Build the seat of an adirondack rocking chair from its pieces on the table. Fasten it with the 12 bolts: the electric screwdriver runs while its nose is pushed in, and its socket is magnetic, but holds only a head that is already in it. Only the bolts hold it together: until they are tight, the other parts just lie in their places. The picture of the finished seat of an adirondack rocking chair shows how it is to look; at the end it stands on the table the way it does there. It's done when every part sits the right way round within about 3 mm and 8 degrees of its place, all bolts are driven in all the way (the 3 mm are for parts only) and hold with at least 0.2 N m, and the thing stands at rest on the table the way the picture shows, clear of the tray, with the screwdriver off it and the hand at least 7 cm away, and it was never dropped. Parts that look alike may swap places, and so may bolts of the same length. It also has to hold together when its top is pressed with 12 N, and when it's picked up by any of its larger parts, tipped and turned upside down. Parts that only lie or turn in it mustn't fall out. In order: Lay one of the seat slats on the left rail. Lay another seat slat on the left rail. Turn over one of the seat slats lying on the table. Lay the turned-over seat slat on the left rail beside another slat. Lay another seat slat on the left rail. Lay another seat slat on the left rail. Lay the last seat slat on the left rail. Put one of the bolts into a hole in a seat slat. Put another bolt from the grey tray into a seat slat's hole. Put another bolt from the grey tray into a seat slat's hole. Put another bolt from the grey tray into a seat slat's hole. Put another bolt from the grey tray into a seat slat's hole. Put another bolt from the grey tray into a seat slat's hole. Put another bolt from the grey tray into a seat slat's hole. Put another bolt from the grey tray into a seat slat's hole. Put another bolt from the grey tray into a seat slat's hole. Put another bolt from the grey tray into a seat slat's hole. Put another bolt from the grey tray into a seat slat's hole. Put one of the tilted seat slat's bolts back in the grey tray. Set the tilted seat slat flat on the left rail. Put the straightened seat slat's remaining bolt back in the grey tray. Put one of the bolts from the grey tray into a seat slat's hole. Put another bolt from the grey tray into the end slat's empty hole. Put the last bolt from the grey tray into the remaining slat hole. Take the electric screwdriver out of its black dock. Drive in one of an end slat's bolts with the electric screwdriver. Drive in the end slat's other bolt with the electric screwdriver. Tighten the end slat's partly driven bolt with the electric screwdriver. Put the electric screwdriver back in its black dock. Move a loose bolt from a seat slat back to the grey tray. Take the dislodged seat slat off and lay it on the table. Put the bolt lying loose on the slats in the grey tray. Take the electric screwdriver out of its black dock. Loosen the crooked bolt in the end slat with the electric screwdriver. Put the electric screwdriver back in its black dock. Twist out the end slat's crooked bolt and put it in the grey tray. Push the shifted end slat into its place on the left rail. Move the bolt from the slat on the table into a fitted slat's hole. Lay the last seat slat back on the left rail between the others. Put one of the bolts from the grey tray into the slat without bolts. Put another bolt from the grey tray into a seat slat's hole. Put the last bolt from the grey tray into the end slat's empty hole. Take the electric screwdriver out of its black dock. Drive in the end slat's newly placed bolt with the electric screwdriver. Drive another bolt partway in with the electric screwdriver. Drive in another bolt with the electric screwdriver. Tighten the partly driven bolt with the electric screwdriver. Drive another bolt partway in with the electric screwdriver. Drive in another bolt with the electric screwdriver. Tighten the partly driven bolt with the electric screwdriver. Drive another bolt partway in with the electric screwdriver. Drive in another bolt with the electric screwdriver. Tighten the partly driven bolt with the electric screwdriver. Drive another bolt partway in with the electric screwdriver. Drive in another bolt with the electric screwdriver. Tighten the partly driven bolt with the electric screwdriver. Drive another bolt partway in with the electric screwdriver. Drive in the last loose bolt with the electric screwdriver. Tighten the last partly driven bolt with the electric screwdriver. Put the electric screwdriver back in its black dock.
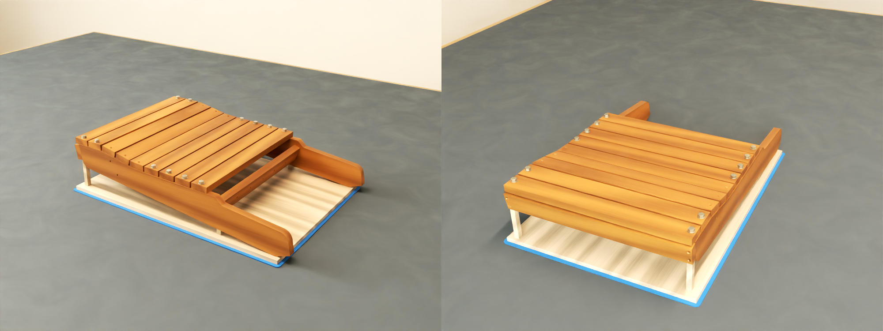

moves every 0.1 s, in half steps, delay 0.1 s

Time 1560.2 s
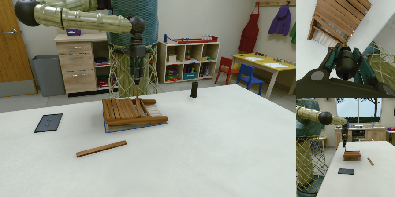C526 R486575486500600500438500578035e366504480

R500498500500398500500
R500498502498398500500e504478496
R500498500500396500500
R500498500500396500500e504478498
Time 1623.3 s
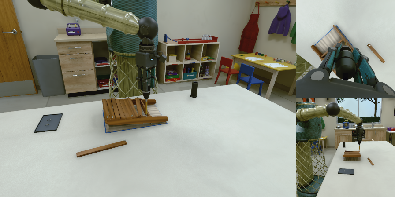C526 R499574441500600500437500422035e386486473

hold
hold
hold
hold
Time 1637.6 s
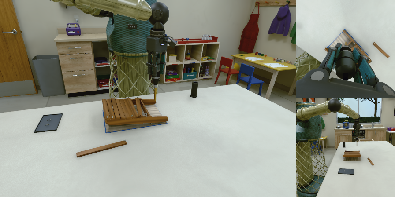C526 R511561454500600500429500429035e393478472

R569494576502516500500
R569494574502516500500
R569492576500516500500
R567494576500516500500
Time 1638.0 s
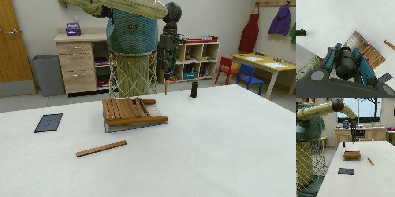C526 R526560470500600500422500438035e407477471

R569492576500516500500
R569494574500514500500
R567494574500514500500
R567494576500516498500e572502506
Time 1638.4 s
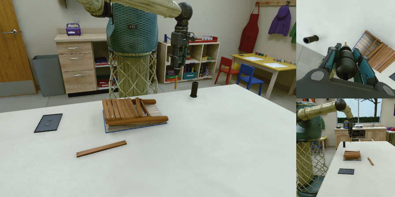C526 R541559486499600500415499447035e423474471

R569492576500516498500
R569492574502514500500
R569492574502516500500
R569492574500516500500
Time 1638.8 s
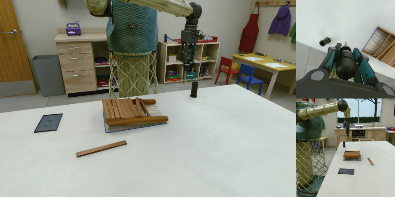C526 R554558501499600501410500456035e440474473

R567492576500514500500
R567494576500514498500
R564500570500512498500
R558508565500510500500
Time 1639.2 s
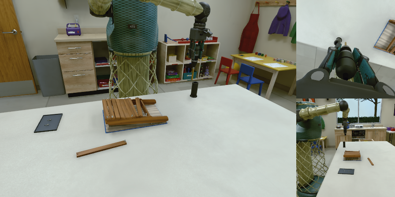C526 R570557519500600501405500468035e458473478

R539520546
R517528523
R504520506
hold
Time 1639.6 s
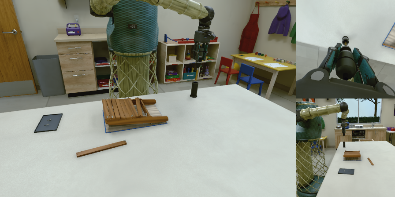C526 R578563527499600501404499471035e470475482

hold
hold
hold
hold
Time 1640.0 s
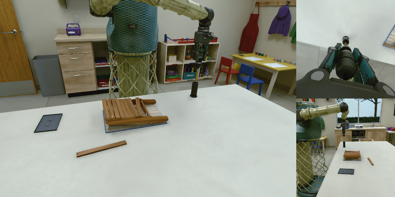C526 R578563527499600501404500471035e470476482

hold
hold
hold
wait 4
R498510500
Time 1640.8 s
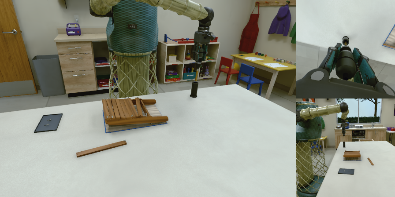C526 R578563527499600501404500471035e470476482

R498530500
R500550500
R500560500
R500562502
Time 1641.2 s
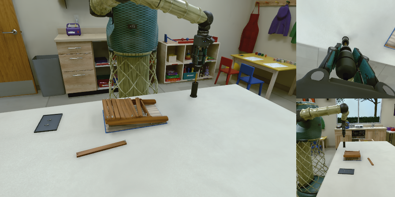C526 R578569527499600501404500471035e471479482

R498556502
R498544502
R500534500
R500524500
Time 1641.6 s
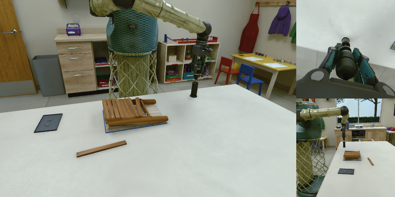C526 R578582527499600501404500471035e473486482

R500518500
R500512500
R500510500
R500510500
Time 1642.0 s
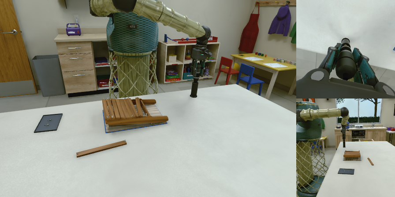C526 R578586527499600501404500471035e474489482

R498508500
R498504500
hold
hold
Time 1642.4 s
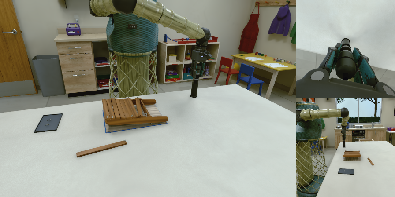C526 R578589527500600501404500471035e474490482

hold
hold
R500502500500500500525
hold
hold
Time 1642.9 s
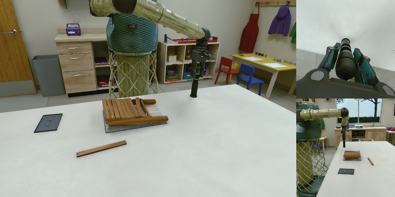C526 R578589527500600501404500471052e474490482

hold
hold
hold
R500498500
R500482500
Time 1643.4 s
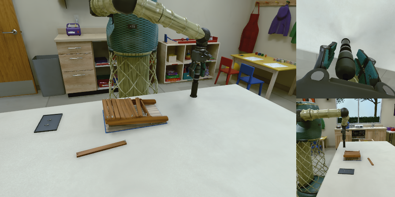C526 R578589527500600501404500471060e474490482

R500460500
R500434500
R500414500
R500404500
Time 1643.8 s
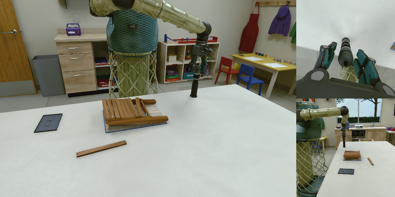C526 R578581527500600501404500471060e472486482

R500404500
R500422500
R500444502
R500472500
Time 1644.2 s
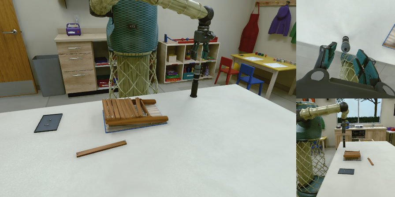C526 R577560527500600501404500471060e469475482

R500490500
hold
hold
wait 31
R491504489500506500500
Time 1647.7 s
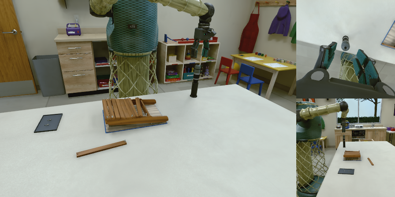C526 R577558527500600501404500471060e469473482

R476512473500512500500
R465518460500530500500
R459520452500550500460
R459518454498562500460
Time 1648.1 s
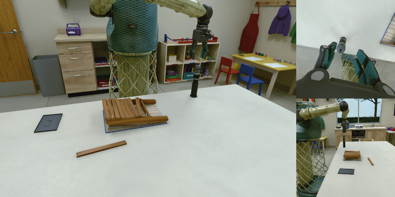C526 R573560522500600501402500483060e464473480

R463518458498568500460
R465516460500570500486
R463518460500568502500
R465518460500568502500e463500490
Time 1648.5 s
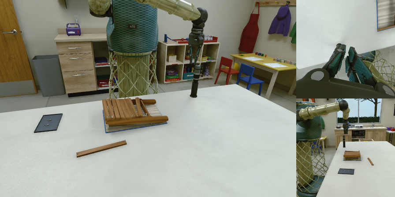C526 R565564512500600500405500531012e455472477

R465518460500570500500
R465516460498570500500
R465516460498568500500
R466520462500568500500
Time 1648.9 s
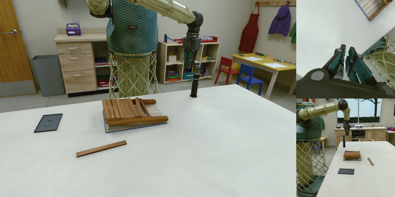C526 R557568503500600500433500575012e447471475

R463518460500570500500
R463518458500570502500
R465518460500568502500
R467518460500568500500
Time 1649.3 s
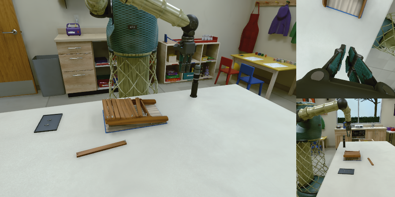C526 R550572496500600500473500596012e440470474

R467518460498570500500e468502494
R465518460498568500500
R463518460500568500500
R463518460500570500500
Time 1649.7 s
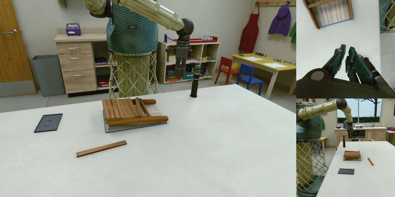C526 R542576486500600500530500595012e433470473

R465518460498568500500
R465518460498568502500
R465516458500570500500
R465516460500568500500
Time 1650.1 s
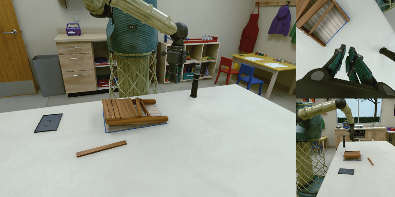C526 R535580479500600500569500572012e427469472

R465516460500568500500
R465516460500570500500
R467516460498570500500
R465518460498568502500
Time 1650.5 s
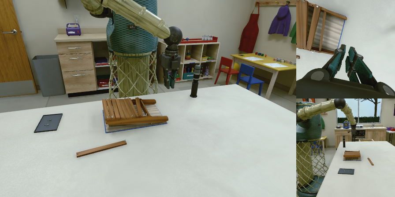C526 R527584469500600501598500521012e421469472

R465518460500568500500
R465518460500568500500
R463518460500568500500
R465516460498568500500e478504497
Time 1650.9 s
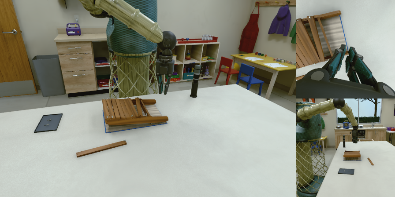C526 R519588460500600501595500470012e417469472

R465516460498570500500
R465518460500570500500
R465520460500568500500
R465528460500560500500
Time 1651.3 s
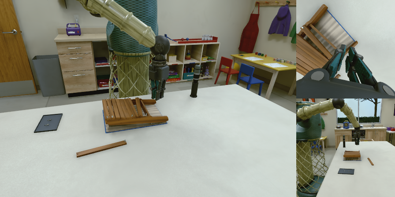C526 R513591452500600500573500431012e412470471

R465544460500552502500
R474550470500534502500
R487544487498514500500
R496528496
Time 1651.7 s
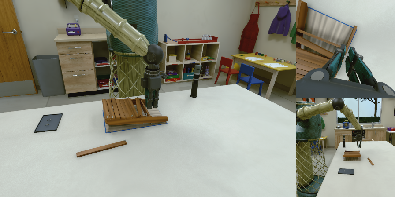C526 R505600443500600501536501407012e410474471

hold
hold
R500500502
hold
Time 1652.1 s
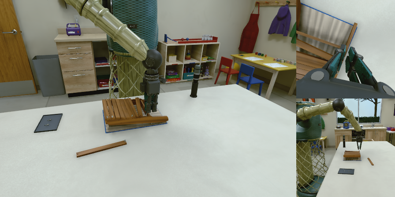C526 R504604442500600500535500406012e411476470

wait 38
R500500500
R500506500
R500510500
R500510500
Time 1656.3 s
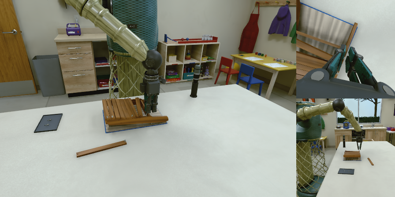C526 R504605443500600500535500406012e411476470

R500510500
R500508500
R502506500
R502504500
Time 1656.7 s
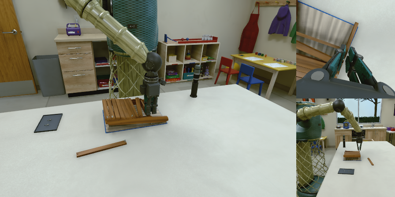C526 R504607442500600500535500406012e411477470

hold
R500502500
hold
hold
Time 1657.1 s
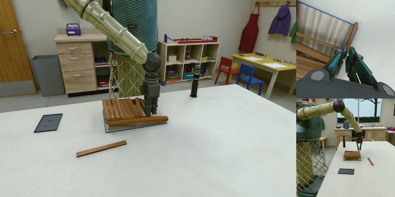C526 R504608442500600500535500406012e412478470

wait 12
R500500500500500500488
hold
hold
hold
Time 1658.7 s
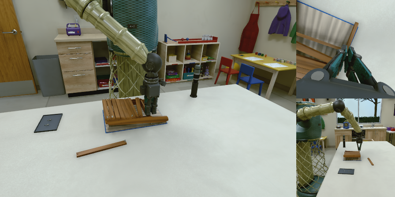C526 R504608442500600500535500406005e412478470

hold
hold
hold
hold
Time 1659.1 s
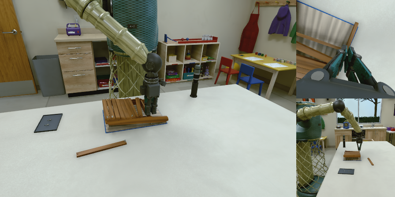C526 R504608442500600500535500406005e412478470

hold
hold
hold
hold
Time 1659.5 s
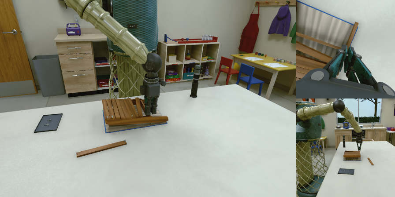C526 R504608442500600500535500406005e412478470

hold
hold
hold
hold
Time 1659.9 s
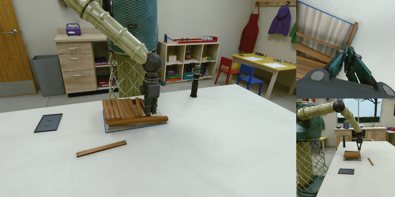C526 R504608442500600500535500406005e412478470

hold
hold
hold
hold
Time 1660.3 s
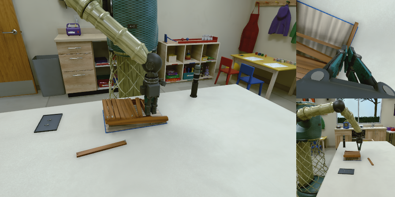C526 R504608442500600500535500406005e412478470

hold
hold
hold
hold
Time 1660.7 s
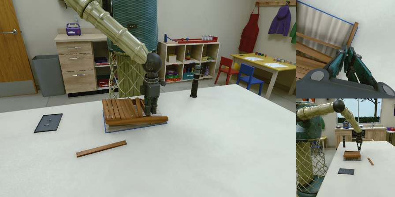C526 R504608442500600500535500406005e412478470

hold
hold
hold
hold
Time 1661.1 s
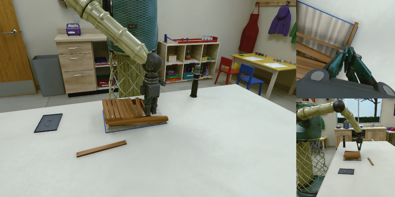C526 R504608442500600500535500406005e412478470

hold
hold
hold
hold
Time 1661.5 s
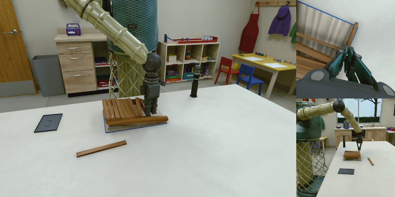C526 R504608442500600500535500406005e412478470

hold
hold
hold
hold
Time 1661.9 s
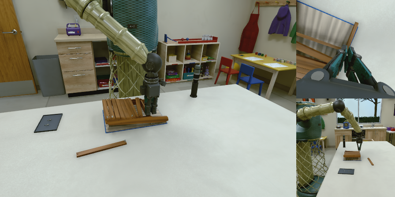C526 R504608442500600500535500406005e412478470

hold
hold
hold
hold
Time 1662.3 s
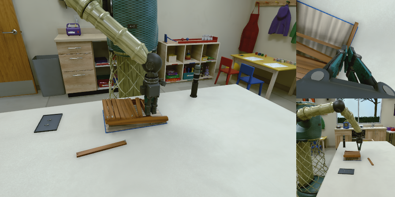C526 R504608442500600500535500406005e412478470

hold
hold
hold
hold
